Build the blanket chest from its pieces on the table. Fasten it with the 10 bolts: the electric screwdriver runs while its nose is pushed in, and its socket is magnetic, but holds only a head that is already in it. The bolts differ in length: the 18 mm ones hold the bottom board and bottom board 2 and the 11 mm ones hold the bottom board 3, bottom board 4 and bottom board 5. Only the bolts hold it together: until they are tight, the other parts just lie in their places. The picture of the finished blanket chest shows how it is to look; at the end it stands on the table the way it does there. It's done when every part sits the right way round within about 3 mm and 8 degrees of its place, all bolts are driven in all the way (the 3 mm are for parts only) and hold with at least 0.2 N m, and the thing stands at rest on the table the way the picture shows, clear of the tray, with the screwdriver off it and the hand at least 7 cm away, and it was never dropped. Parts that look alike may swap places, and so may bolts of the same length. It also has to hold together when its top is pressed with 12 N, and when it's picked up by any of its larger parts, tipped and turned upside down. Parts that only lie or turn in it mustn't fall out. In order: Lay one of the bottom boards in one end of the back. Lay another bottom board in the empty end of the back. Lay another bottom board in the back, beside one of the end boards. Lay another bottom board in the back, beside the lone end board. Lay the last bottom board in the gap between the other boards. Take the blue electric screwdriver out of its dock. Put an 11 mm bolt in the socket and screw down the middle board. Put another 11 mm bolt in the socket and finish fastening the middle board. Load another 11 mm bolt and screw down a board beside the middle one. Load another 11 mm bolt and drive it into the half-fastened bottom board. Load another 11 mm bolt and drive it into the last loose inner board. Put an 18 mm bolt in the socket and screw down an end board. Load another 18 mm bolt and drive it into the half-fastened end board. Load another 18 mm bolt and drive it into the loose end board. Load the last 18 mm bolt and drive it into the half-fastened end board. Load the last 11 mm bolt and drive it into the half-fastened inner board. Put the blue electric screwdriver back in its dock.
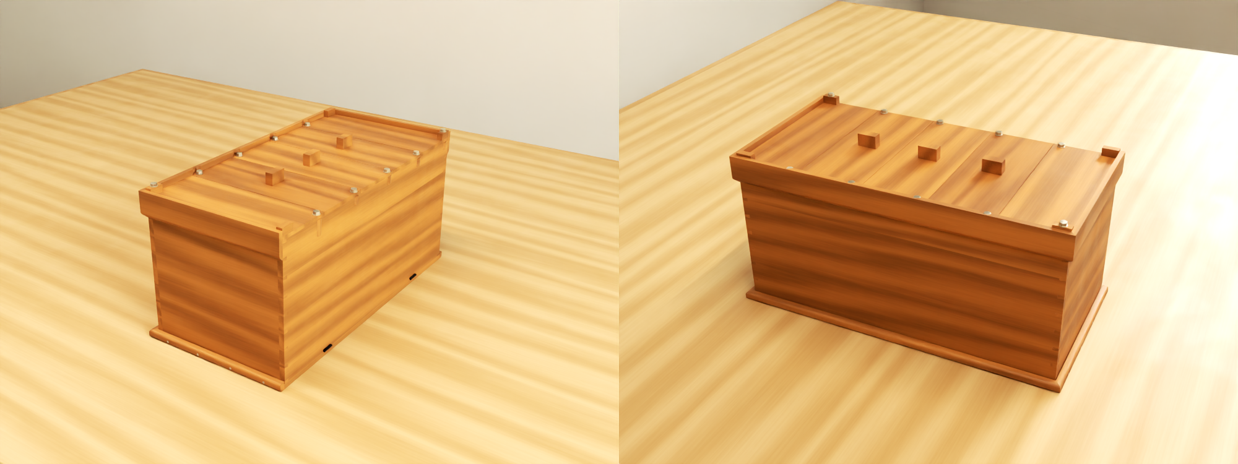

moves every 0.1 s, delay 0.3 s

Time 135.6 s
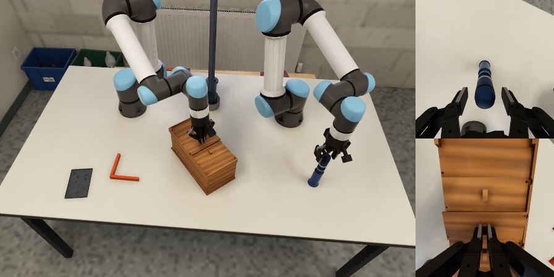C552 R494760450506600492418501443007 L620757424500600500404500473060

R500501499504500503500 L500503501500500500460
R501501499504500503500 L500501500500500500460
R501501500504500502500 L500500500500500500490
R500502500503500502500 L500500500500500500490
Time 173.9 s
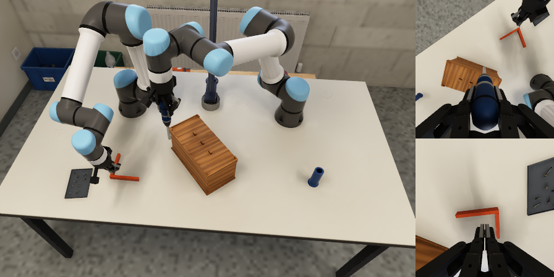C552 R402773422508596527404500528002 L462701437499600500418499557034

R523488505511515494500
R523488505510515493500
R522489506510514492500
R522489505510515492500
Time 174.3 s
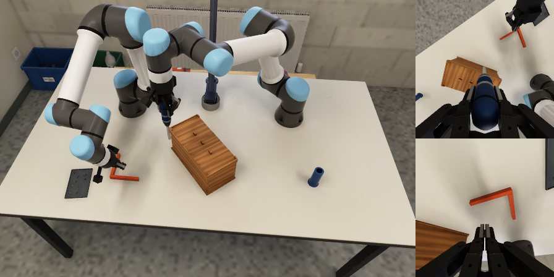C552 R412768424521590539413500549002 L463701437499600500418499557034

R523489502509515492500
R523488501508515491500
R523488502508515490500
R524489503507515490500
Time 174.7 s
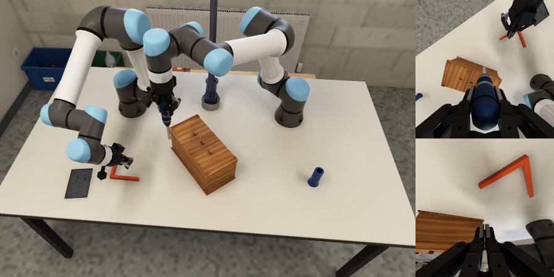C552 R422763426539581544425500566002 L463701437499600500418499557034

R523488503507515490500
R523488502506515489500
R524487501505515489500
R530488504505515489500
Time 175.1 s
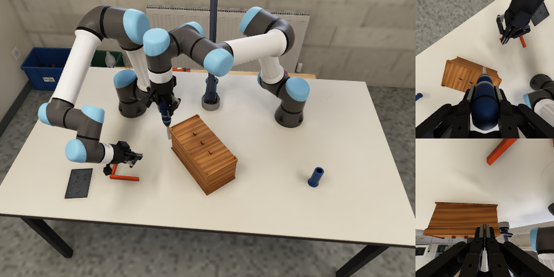C552 R432757428558569542441500581002 L463701437499600500418499557034

R537489507504514489500
R538492509503511491500
R535495510501507495500
R527498509
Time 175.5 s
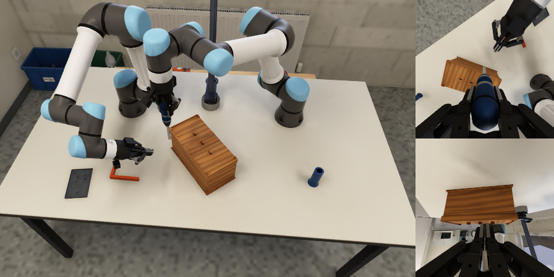C552 R446752431576556533459500591002 L463701437499600500418499557034

R518499506499501499500
R510500503
hold
R500500500
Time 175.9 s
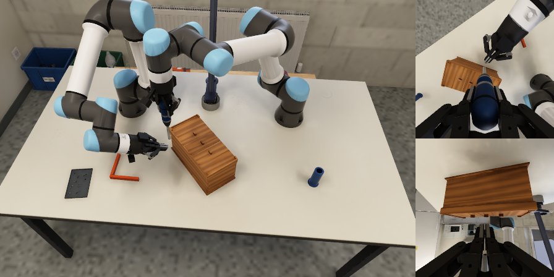C552 R458751434580552530465501594002 L462701437499600500418499557034

hold
hold
hold
hold
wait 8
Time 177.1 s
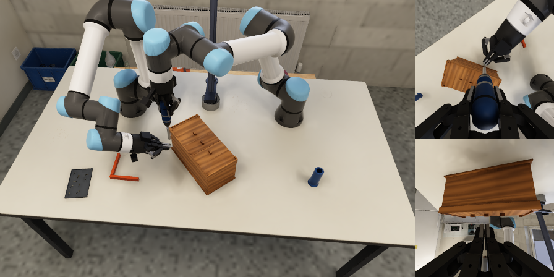C552 R458751435580552529465501594002 L463701437499600500418499557034

L500501500
L500505499
L500507499
L500507499
L500506499
L500506499
L501506500
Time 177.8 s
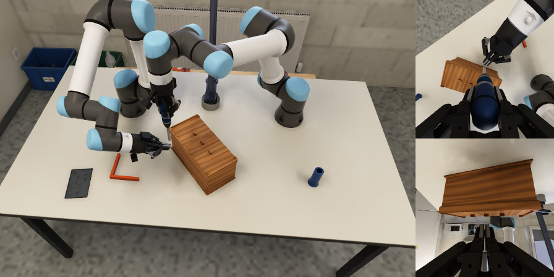C552 R458751435580552529465501594002 L462704437499600500418499557034

L501505500
L500503500500500501500
R500499500 L500504500
L500503500
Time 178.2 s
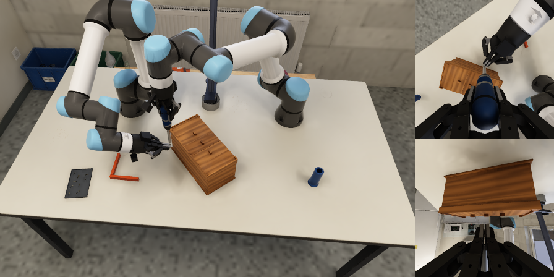C552 R458751435580552529465501594002 L463707436499600500418499557034

L500502500
L500501500
L499501500
L499501500
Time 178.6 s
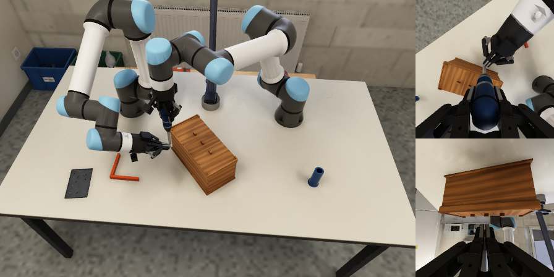C552 R458751435580552529465501594002 L463708436498600500418499557034

hold
L500500500
hold
hold
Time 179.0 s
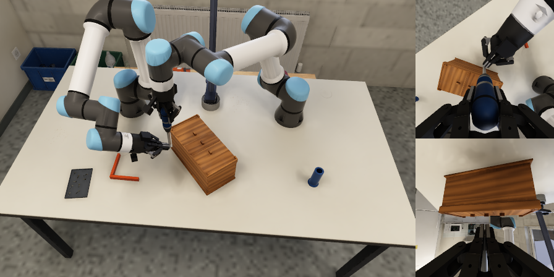C552 R458751435580552529465501594002 L462709436498600500418499557034

hold
hold
hold
hold
hold
L500499500
L500497500
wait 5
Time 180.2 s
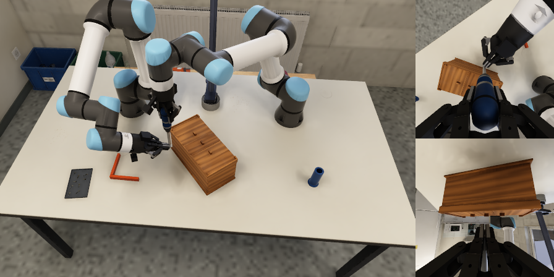C552 R458751435580552529465501594002 L462709436498600500418499557034

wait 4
L500499500500499500500
L500500500500495500500
L500501500500490500500
L500501500500488500500
L500500500500488500500
L500499500500488500500
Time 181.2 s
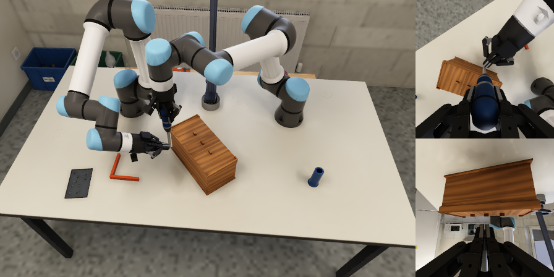C552 R458751435580552529465501594002 L462709436499600500413499550034

L500498500500488500500
L500498501500488500500
L500498501500488500500
L500498500500488500500
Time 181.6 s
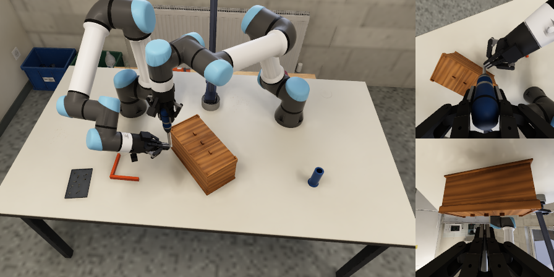C552 R458751435580552529465501594002 L462709436498600500406499533034

L500498500500488500500
L500498500500487500500
L500498500500489500500
L500498500
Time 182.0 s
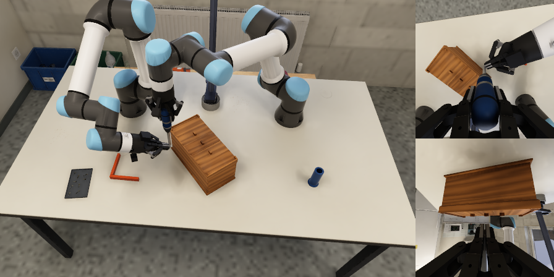C552 R458751435580552529465501594002 L462709436498600500401499515034

hold
L500498501500502500500
L500498501500504500500
hold
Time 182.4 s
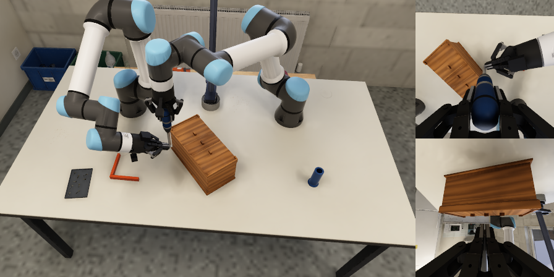C552 R458750435580552529465501594002 L462709437498600499400499506034

L500497500501501500500
hold
hold
hold
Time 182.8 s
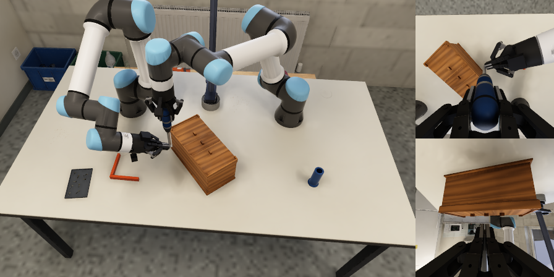C552 R458751435580552529465501594002 L462709437499600499400499509034

hold
hold
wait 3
L500500499
L501501499
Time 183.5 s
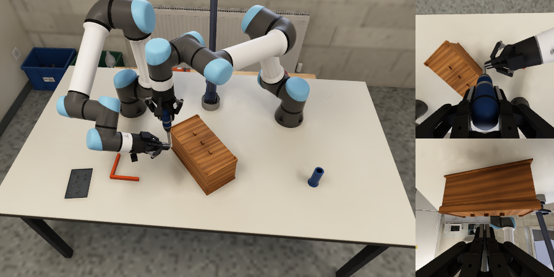C552 R458751435580552529465501594002 L462709437499600500400499509034

L501501499
L500499499
L499499499
L500499499500499500500
L501499500499495500500
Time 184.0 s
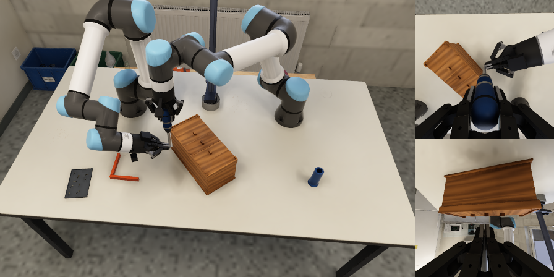C552 R458751435580552529465501594002 L462710436498600500400498509034

L501499501499490500500
L500499501499488500500
L500499500500488499500
L499499500500488499500
